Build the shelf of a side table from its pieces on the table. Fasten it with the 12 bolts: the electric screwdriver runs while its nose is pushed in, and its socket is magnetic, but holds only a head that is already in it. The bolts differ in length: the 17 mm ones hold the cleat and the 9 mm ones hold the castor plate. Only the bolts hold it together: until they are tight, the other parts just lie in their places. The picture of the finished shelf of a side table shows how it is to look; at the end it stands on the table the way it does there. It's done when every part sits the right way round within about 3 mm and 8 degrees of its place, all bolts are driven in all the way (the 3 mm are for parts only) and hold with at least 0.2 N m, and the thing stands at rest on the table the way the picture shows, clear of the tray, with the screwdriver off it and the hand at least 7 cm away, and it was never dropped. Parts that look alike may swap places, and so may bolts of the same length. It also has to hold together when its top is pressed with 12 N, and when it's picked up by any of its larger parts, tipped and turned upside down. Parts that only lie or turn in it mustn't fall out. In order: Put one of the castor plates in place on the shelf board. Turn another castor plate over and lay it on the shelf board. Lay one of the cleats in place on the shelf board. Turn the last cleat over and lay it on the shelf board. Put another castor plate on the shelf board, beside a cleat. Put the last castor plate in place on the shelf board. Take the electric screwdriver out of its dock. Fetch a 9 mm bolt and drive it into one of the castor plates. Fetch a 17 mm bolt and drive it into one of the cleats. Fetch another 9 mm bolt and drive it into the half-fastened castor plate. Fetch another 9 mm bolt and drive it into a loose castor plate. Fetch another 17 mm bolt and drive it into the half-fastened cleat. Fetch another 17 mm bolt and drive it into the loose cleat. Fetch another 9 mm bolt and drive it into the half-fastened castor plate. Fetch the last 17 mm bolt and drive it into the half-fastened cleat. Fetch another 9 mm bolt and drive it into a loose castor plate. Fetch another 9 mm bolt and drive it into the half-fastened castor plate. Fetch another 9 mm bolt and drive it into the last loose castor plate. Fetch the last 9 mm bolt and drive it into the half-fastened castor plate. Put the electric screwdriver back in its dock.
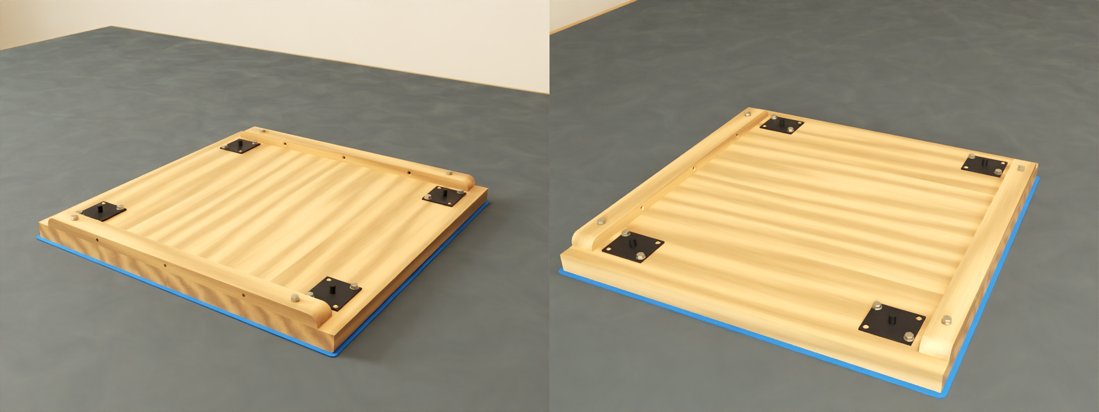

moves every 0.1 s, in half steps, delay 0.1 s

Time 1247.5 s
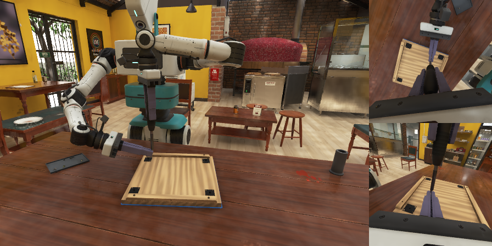C518 R467585434594532513514499401001e367547487 L464554435498600503457496590030e538496442

L503502506
L501500506
L497500507
L494500503
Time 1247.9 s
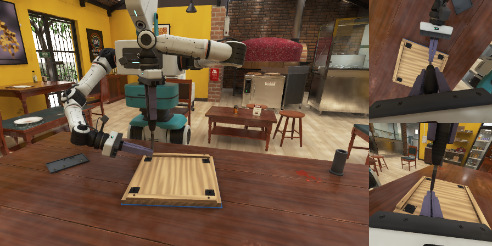C518 R467586434594532514514499401001e367547487 L465554436498600502457497590030e539496442

L496500499
L497500496
L499500496
L501500496
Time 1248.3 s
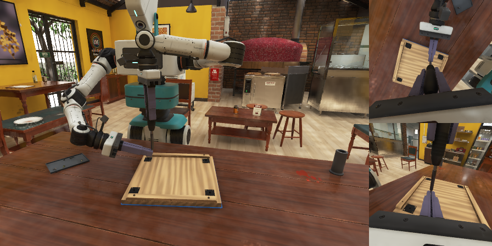C518 R466586434594532513514499401001e367547487 L464554436498600503457497590030e538496442

L504500497
L504500501
hold
L498502502
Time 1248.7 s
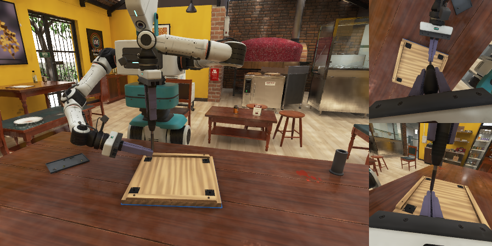C518 R467586434594532513514499401001e367547487 L465554436497600503457496590030e539497442

hold
hold
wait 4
L500500500500496500500
L500500500500470500500
